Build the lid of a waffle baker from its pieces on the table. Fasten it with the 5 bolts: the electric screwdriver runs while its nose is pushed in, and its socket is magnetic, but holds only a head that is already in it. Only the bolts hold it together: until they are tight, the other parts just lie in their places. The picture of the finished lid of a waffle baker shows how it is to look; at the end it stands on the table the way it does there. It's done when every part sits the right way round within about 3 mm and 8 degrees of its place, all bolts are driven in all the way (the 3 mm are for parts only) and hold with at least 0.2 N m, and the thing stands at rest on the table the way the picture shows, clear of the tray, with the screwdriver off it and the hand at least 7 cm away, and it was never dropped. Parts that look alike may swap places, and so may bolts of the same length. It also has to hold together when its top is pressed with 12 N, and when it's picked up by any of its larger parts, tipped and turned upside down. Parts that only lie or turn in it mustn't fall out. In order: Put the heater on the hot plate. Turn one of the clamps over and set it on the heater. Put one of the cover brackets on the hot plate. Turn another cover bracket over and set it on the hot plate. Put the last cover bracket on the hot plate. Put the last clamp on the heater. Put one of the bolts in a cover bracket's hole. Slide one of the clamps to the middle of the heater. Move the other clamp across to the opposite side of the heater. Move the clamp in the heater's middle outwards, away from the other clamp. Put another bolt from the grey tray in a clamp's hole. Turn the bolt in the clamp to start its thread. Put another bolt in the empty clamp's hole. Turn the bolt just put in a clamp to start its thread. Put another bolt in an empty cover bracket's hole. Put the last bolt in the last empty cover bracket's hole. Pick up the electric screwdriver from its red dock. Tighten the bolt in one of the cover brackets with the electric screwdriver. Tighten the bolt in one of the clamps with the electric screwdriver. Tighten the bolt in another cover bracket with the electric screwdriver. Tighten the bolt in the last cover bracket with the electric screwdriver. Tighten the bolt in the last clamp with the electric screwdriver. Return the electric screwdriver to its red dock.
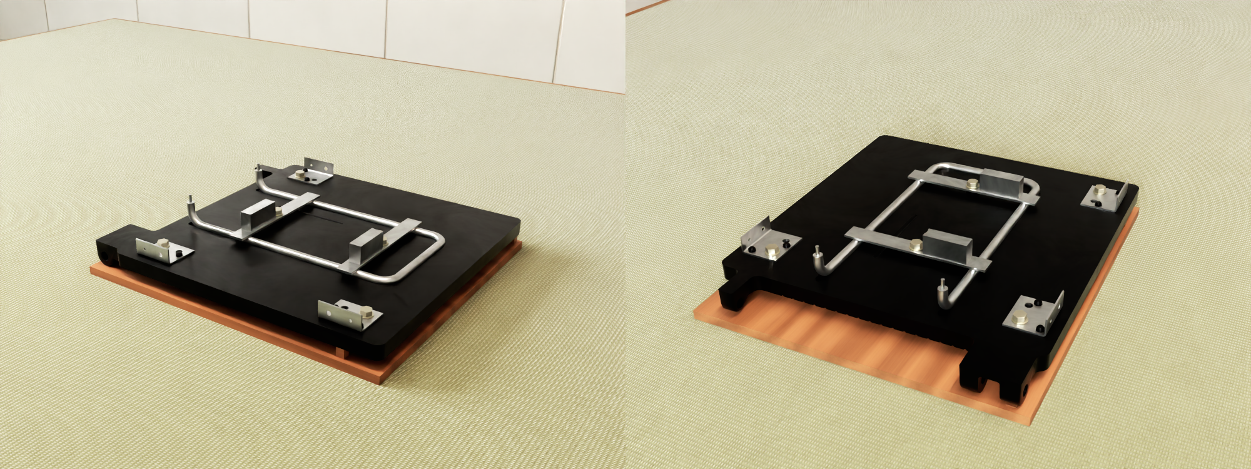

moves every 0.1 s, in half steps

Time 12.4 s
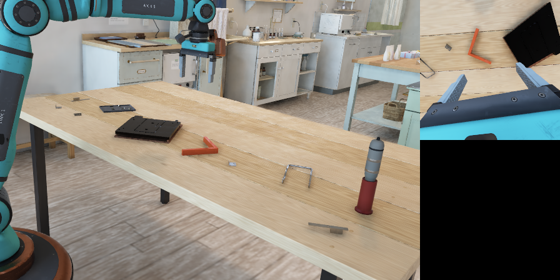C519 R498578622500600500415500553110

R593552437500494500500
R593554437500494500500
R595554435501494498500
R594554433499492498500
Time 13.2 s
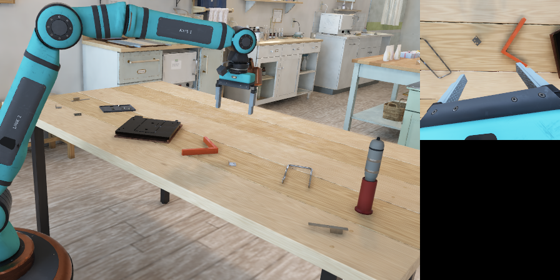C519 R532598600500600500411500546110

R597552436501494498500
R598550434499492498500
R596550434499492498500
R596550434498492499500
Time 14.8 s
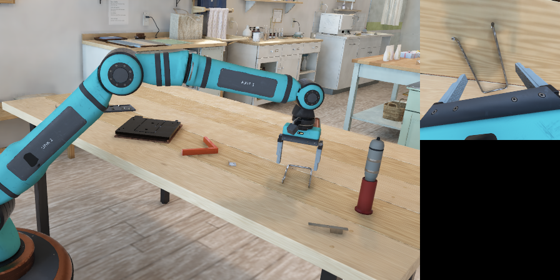C519 R581630566500600500406500534107

hold
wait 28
R500500500500498500495
R504514499500494500500
R510530501500490500500
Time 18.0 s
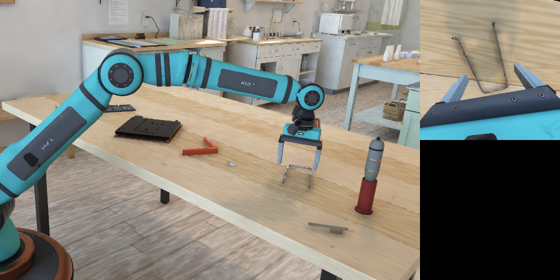C519 R582631566500600500406500533102

R512536501500488500500
R510532503500490500500
R504516501
R500504500500498500503
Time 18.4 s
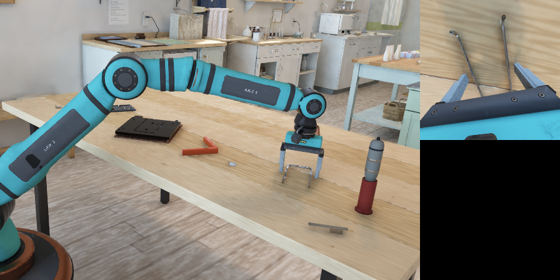C519 R584637567500600500404500528102

hold
hold
R498496499500500500495
hold
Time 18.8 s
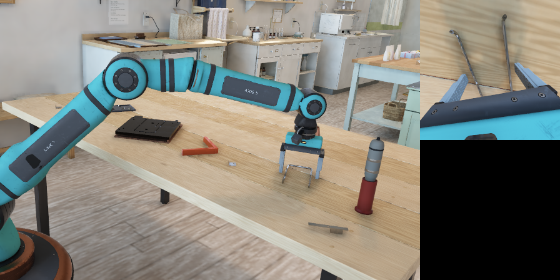C519 R584637567500600500404500527100

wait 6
R496498501
R496498501501500498500
R496498501
R496498501
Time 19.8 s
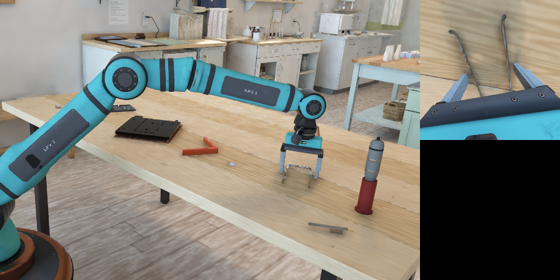C519 R584638567500600500404500527100

R498500501
R498502501
R498502499
R498502499
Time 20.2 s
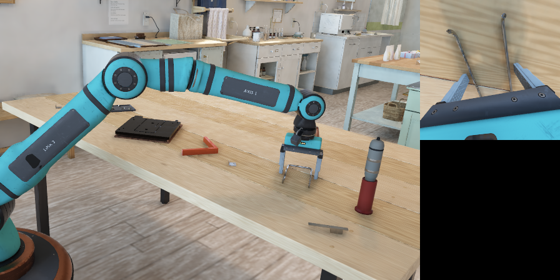C519 R584639567501600500404500527100

R498502499
R498502499
R498496499
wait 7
R498494499500500500496
hold
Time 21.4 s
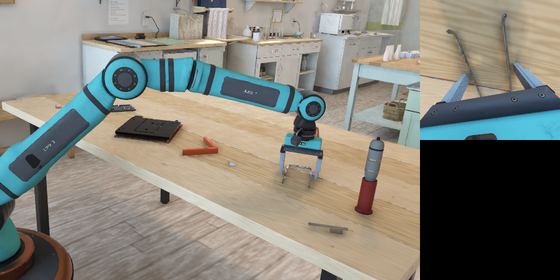C519 R584639567501600500404500527096

R498494499500500500496
hold
R498496499498500499460
R498496499498500499460
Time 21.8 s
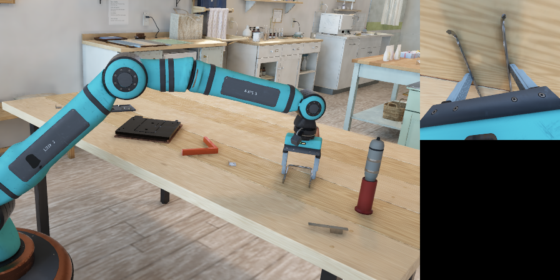C519 R584638567500600500404500527085

R498496501500500500490
R498498501500500500490
R498498499500500500490
R498496499
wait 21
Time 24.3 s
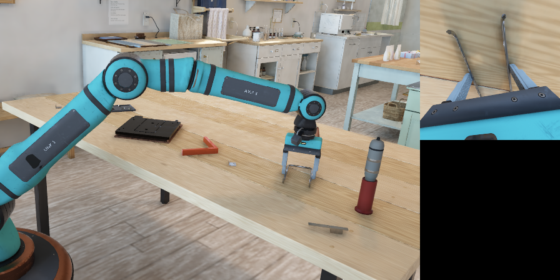C519 R584638567500600500404500527084

R491484504501504498500
R483468508501508498500
R465444521500520500500
R447430533500532500500
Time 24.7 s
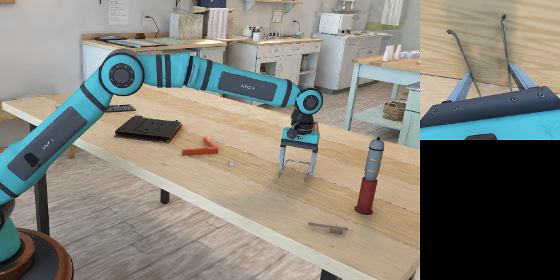C519 R580633569501600500406500534084

R426436550500546500500
R408452561500558500500
R395474568500564500500
R394486568500568500500
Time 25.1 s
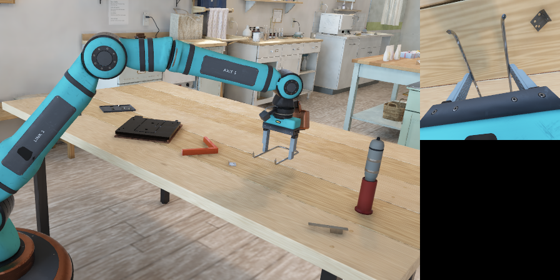C519 R567626578501600500421501561084

R393492569500568500500
R392492571500568500500
R392492573500568500500
R390492573500570500500
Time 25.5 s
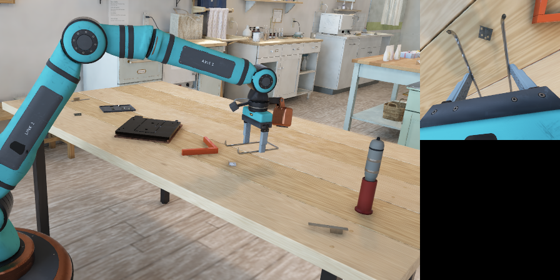C519 R549625591501600499452501588084

R389492570502570501500
R386492572502568501500
R387490570500568500500
R388490572500568500500
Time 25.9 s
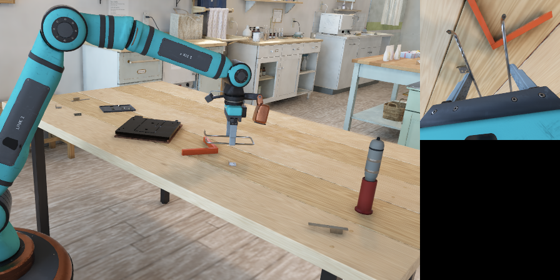C519 R527625605501600499498501600084

R390492573500570500500
R392492571502570501500
R393492569500570500500
R393494569499568502500
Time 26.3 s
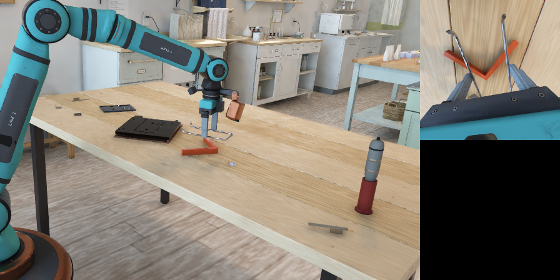C519 R511624616501600499535500594084

R391494571499568502500
R390494573502568501500
R390494573502568501500
R390492573502568501500
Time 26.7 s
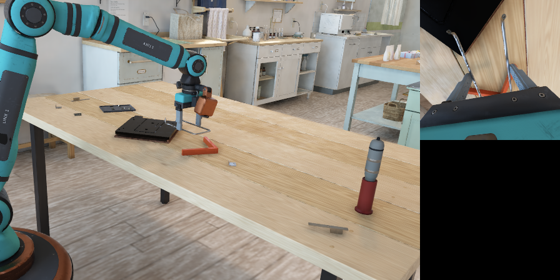C519 R490623630500600499574500567084

R390494573499568502500
R389492570499570502500
R389494570499570502500
R389494568502568501500
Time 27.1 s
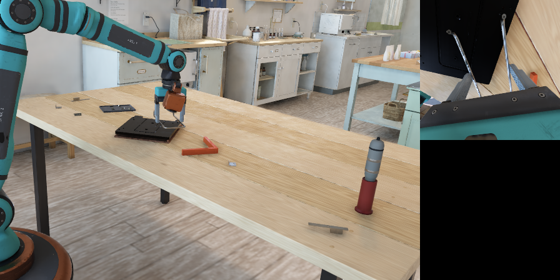C519 R473623641500600499594501535084

R396500566502564501500
R405506563502558501500
R425516552499550502500
R443526538499540502500
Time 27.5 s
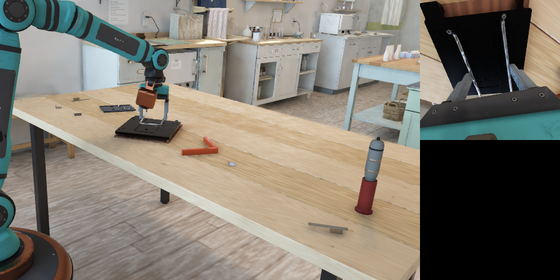C519 R455625653500600499600500495084

R464532523501528502500
R478530510502518501500
R489520503
hold
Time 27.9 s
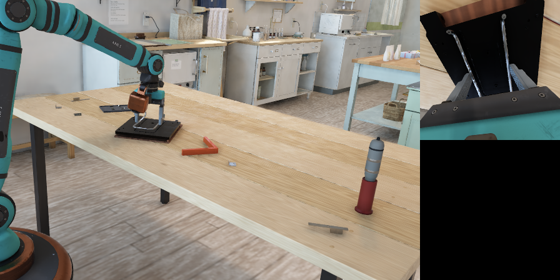C519 R451630655499600500599501485084

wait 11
R501498498
R502500499
R505504497
R505506497
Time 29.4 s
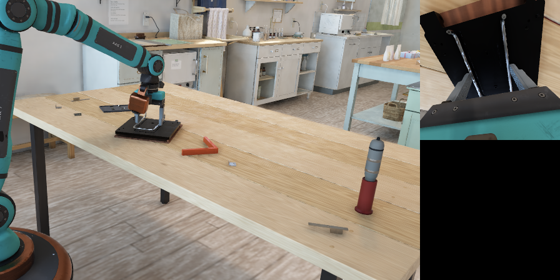C519 R452631655499600500599501485084

R505506497
R501504498
R501504498
R499504498
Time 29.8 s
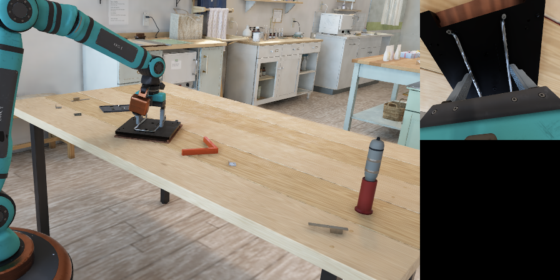C519 R452632655499600500599501485084

R499504498
R498504499
R498504499
R498496499
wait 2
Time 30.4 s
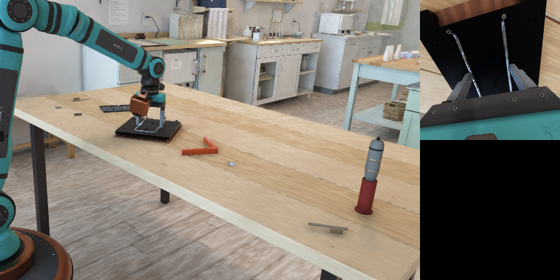C519 R452633655499600500599501485084

hold
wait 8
R501498498500500500514
R501498498500500500512
hold
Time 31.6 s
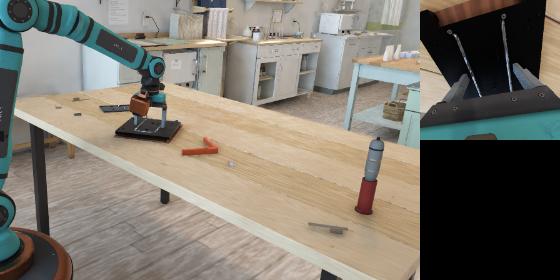C519 R452633655499600500599501485097

R498498499
hold
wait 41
R499492498
R499482498
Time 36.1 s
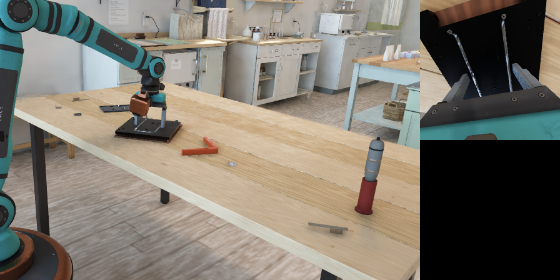C519 R452632655499600500599501485096

R502474494
R507468490
R521470471
R537472450500500500497
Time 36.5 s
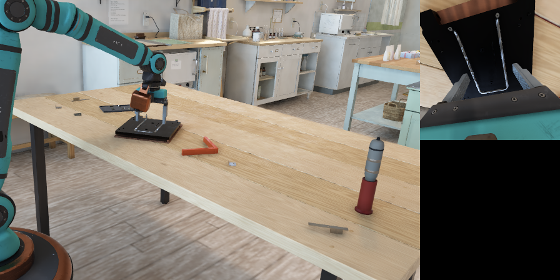C519 R455627652499600500599501485096

R555478424500502500507
R565486408500502500497
R573490398
R573492396498500499497
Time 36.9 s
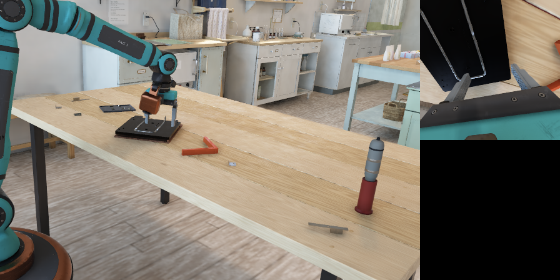C519 R466625637499600500599501484087

R573490396
R571490395499500498497
R572490394
R570492391501500498497
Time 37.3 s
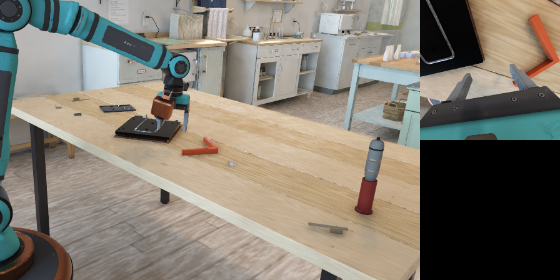C519 R479624618499600500599501484081

R574492394
R575492397498500499497
R574492398
R573492396
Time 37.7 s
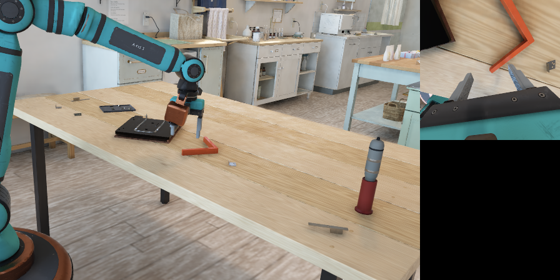C519 R490623602499600500599501484078

R573492396
R571492395499500498495
R571494397
R571494395499500498497
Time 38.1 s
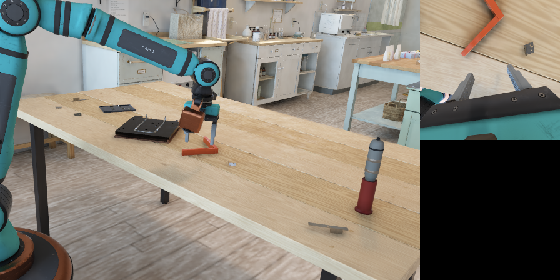C519 R504622582499600500599501485070

R571496395
R573494398498500499497
R573494398
R573492396498500499497
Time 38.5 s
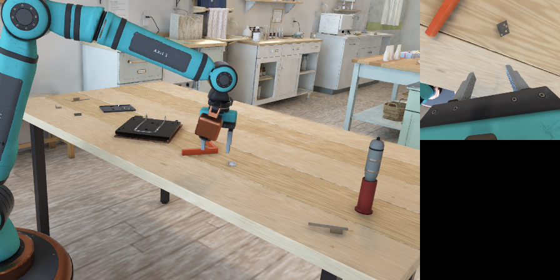C519 R517621564499600500599501485064

R574492394
R574492394501500498497
R573494396
R571494397500500500497
